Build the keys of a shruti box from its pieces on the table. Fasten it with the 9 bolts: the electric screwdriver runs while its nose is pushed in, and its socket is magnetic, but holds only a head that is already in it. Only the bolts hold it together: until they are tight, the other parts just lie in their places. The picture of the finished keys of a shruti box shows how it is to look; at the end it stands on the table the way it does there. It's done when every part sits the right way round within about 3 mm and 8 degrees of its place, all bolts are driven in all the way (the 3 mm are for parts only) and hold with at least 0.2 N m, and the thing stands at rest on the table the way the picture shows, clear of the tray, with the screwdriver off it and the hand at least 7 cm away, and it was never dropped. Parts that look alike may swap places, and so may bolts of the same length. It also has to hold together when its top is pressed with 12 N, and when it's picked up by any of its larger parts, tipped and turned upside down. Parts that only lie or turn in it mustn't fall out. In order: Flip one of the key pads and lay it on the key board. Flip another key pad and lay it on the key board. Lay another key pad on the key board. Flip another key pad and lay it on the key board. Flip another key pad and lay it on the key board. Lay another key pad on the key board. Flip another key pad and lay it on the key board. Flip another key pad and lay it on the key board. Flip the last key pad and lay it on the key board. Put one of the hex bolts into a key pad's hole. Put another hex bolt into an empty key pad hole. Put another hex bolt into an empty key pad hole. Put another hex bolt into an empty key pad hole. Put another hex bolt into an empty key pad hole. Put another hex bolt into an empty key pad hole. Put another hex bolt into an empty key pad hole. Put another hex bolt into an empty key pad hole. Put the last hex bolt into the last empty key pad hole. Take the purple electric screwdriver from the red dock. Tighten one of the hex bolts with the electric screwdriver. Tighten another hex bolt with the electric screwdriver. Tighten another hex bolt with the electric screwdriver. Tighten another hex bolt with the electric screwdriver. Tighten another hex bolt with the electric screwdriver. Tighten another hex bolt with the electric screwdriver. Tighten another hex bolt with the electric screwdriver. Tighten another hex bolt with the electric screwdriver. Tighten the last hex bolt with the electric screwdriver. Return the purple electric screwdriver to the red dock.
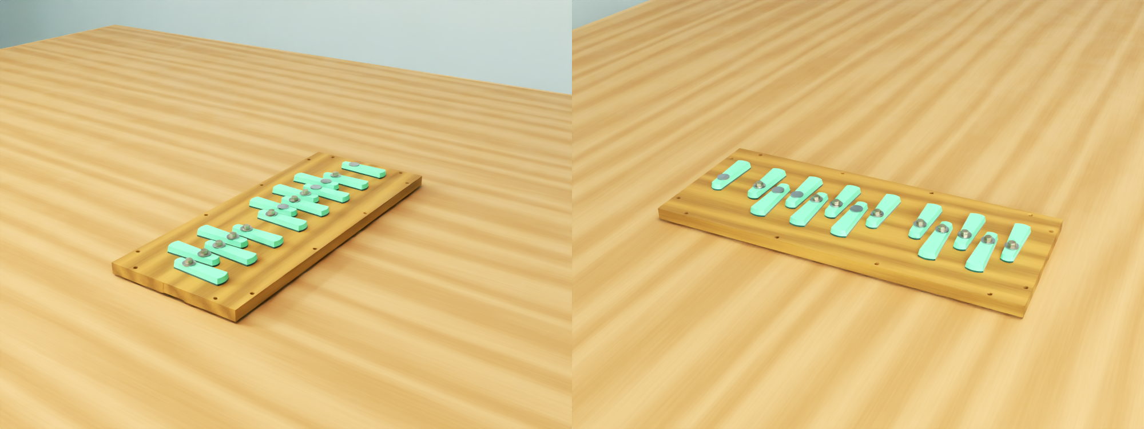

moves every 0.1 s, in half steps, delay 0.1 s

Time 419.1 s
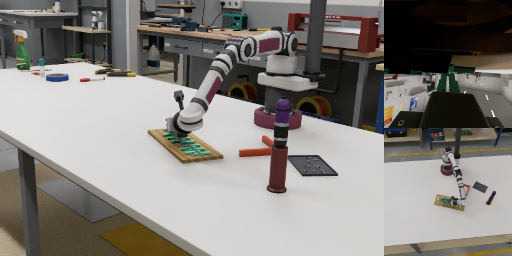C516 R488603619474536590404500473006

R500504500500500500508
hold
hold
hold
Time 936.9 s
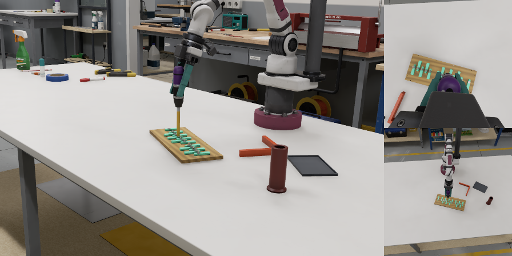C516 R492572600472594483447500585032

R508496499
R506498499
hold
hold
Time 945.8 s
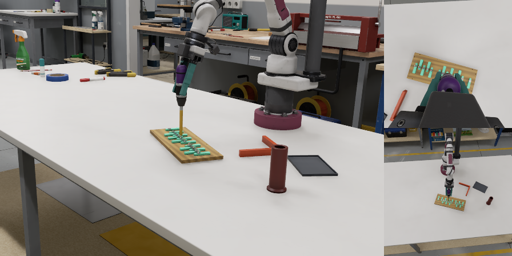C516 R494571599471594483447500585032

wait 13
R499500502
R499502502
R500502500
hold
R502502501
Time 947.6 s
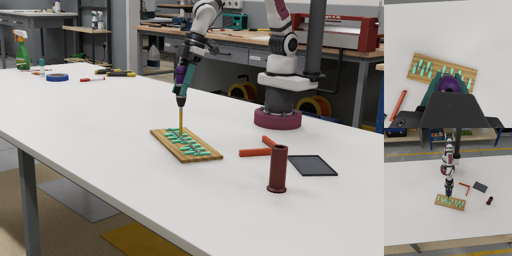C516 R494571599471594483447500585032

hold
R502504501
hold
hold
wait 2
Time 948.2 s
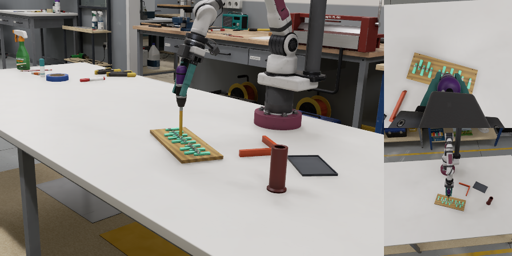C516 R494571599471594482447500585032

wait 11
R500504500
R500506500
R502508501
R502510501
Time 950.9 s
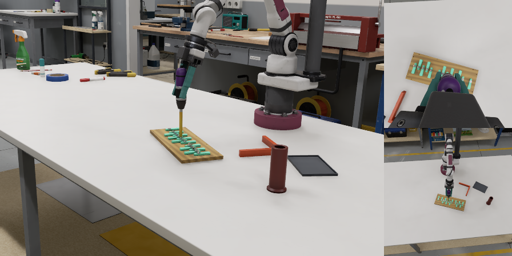C516 R494573599471594483447500585032

R500508500
hold
R500508500
hold
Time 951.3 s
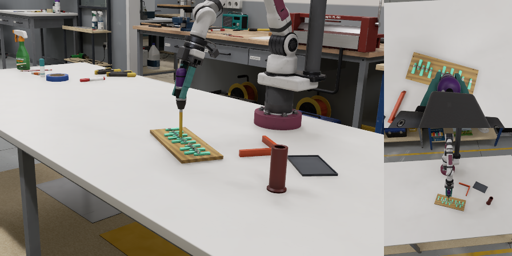C516 R494573599471594483447500585032

R500508500
hold
hold
hold
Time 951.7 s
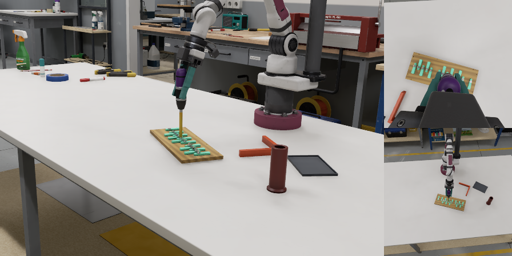C516 R494573599471594483447500585032

hold
hold
hold
R500508500
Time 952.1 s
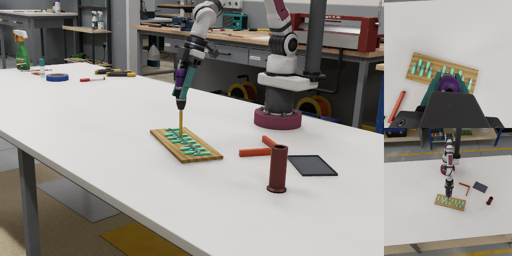C516 R494573599471594483447500585032

hold
hold
R502508501
hold
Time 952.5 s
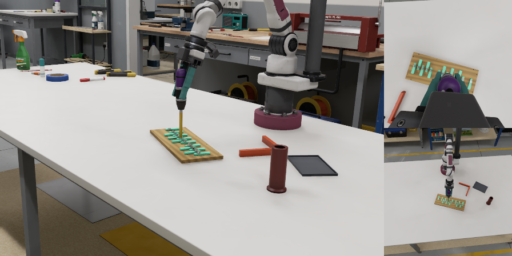C516 R494574599471594483447500585032

hold
R500508500
hold
hold
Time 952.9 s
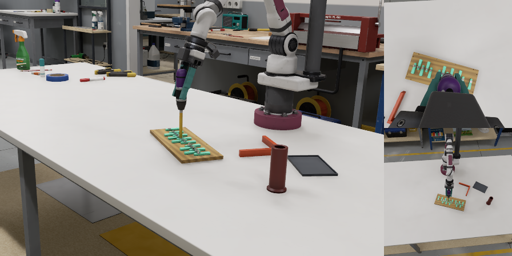C516 R494574599471594483447500585032

hold
hold
hold
hold
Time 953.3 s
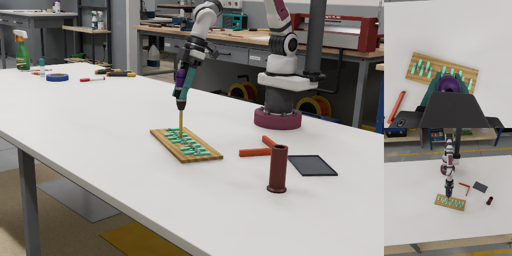C516 R494574599471594483447500585032

hold
R502508501
hold
R500508500
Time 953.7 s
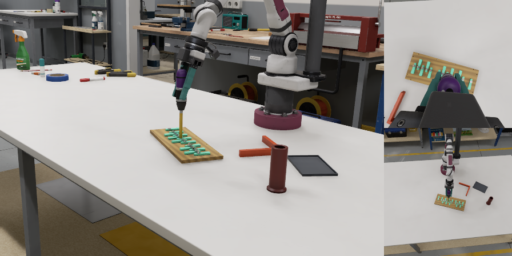C516 R494574599471594482447500585032

hold
hold
R502508501
R500510500500502500492
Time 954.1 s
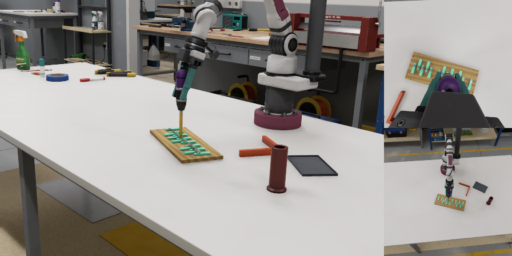C516 R494574599471594482447499585032

R500510500
hold
hold
hold
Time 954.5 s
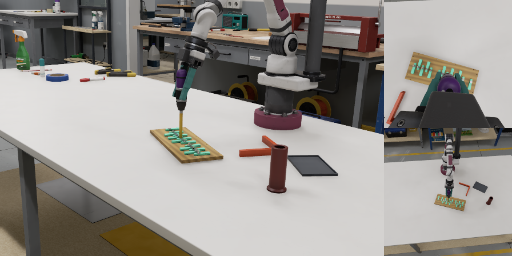C516 R494574599471594483447499585032

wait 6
R500508500
R500504500
R500498500
R500496500
R500496500
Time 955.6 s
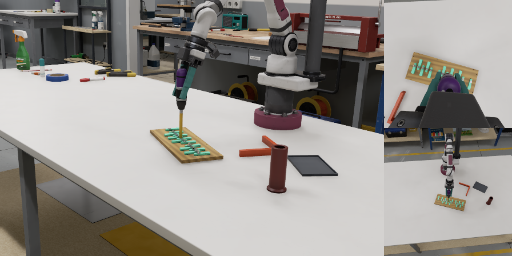C516 R494573599471594483447499585032

R501498496503500500500
R503498492506500502500
R508498489508500506500
R510498487510500507500
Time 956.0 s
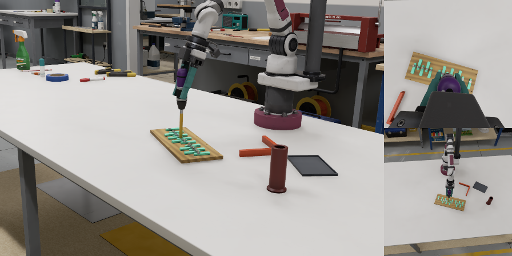C516 R495573598469594486447495585032

R512498484512500507500
R514500481514500508500
R514504478516498509504
R511504478514498508500
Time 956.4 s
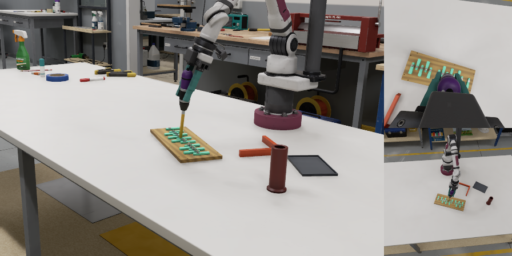C516 R497573595462592498449481584032

R510502480512500507500
R512502481511500508500
R509500484510498507500
R507498488508498503500
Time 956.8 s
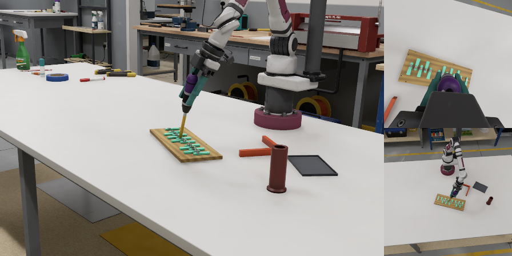C516 R499574591455589509451467580032

R503496492504500501500
R502494497503500502500
R501490498
R500488500500500500500
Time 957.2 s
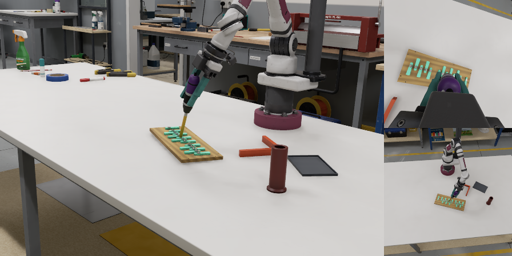C516 R500574590454588511451464579032

R494482508489500494500
R491476516477500488500
R490480513473500483500
R488488506473500483500
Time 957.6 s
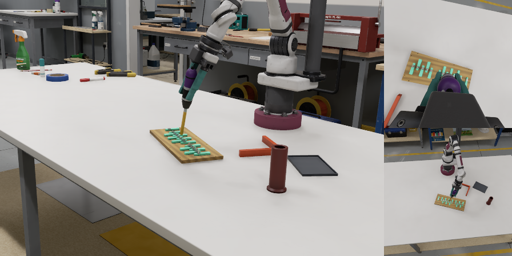C516 R499570591460592500449477583032

R485496506475500487500
R486498509478500489500
R491498508486500492500
R495500506
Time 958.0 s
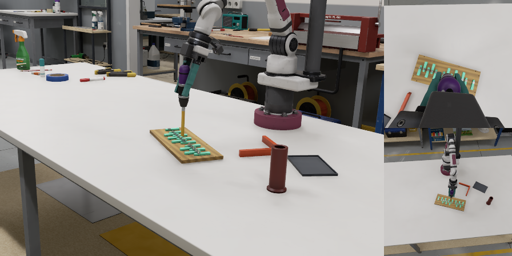C516 R496570593470594484447498585032

hold
R500500500
hold
hold
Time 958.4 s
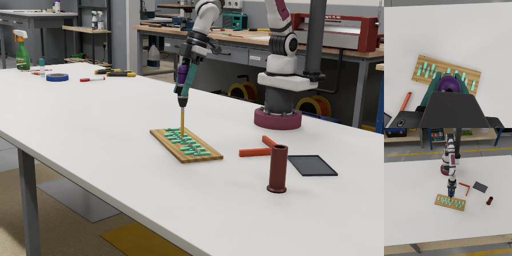C516 R495570593471594483447499585032

hold
hold
hold
hold
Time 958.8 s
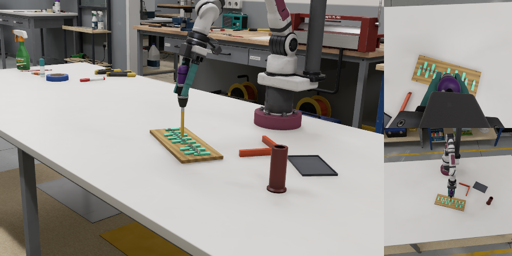C516 R495570593471594483447499585032

hold
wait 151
R504498495
R507498490
R508500489498500499500
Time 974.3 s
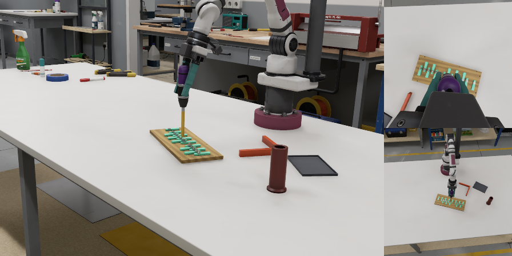C516 R496570593471594483447499585032

R507500490
R506500495
R504500498
hold
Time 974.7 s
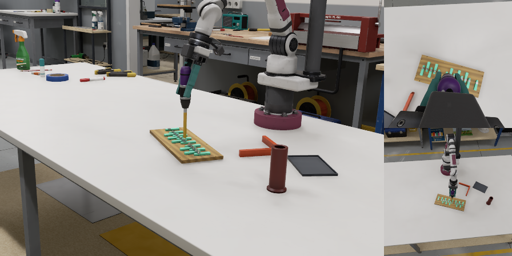C516 R497570591471594483447499585032

R501498498
hold
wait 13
R499500502
R499500504
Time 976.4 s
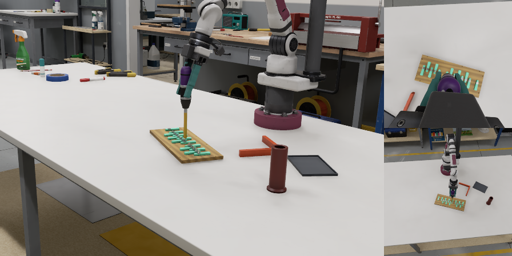C516 R498570591471594483447499585032

R500500503
R500502500
hold
R499502502
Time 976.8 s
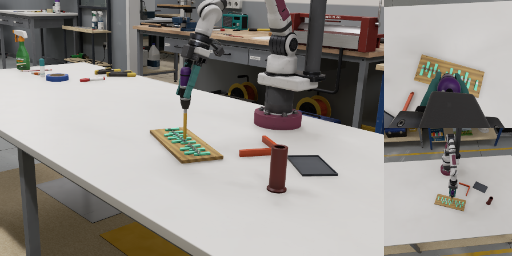C516 R497571591471594483447499585032

hold
hold
hold
hold
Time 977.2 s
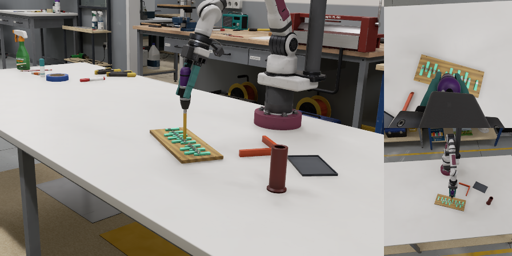C516 R497571591471594483447500585032

hold
hold
hold
hold
hold
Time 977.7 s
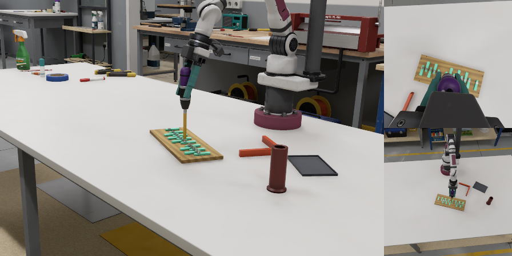C516 R497571591471594483447499585032

hold
hold
hold
hold
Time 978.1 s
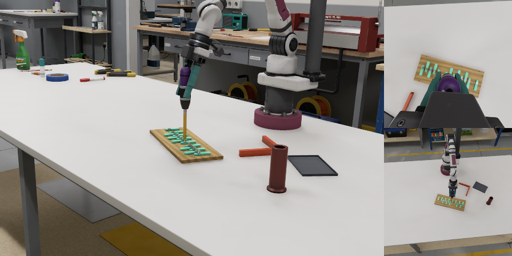C516 R497571591471594483447499585032

hold
hold
hold
hold
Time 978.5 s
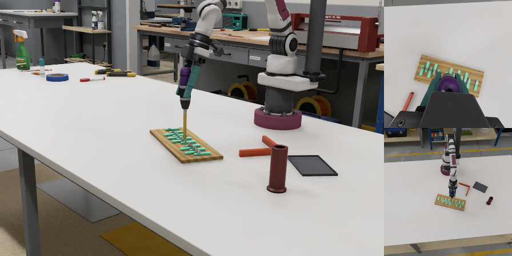C516 R497571591471594483447499585032

hold
hold
hold
hold
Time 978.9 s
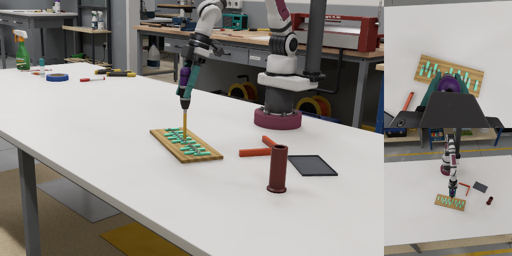C516 R497571591471594483447499585032

hold
hold
hold
hold
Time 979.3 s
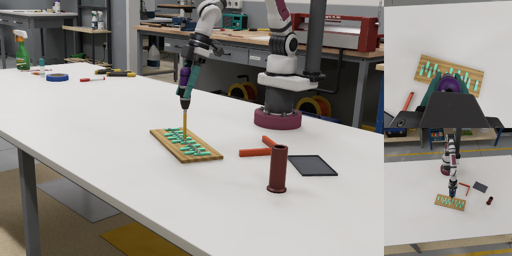C516 R497571591471594483447499585032

hold
hold
hold
hold
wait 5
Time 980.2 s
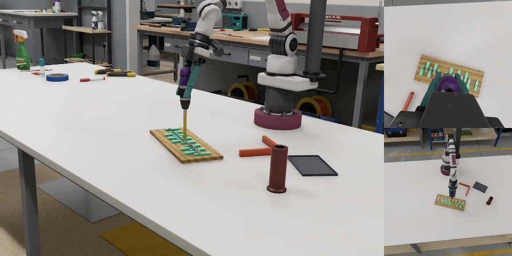C516 R497571591471594483447499585032

hold
hold
hold
hold
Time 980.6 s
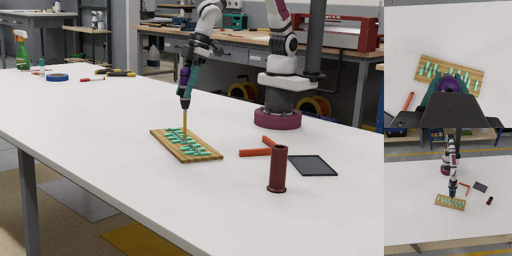C516 R497571591471594483447499585032

hold
hold
hold
hold
hold
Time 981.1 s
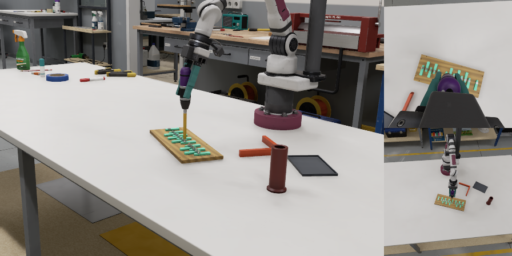C516 R497571591471594483447499585032

hold
hold
hold
hold
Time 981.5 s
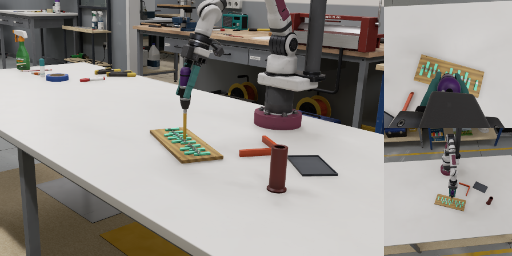C516 R497571591471594483447499585032

hold
hold
hold
hold
